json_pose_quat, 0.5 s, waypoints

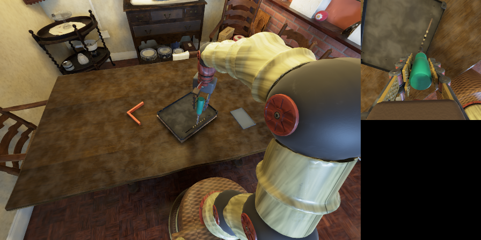R 497 -34 967, 1 0 -100, -64 -76 -1, 34. Base. Camera 46 175 1532, 56 -13 -82, -22 -97 0
{"arm": {"position": [0.497, -0.034, 0.967], "rotation": [0.002, -0.939, 0.343, -0.006], "gripper": 0.034}, "base": [0.000, 0.000, 0.000]}

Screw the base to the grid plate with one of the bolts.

{"arm": {"position": [0.497, -0.034, 0.960], "rotation": [-0.002, -0.938, 0.347, -0.007], "gripper": 0.000}}
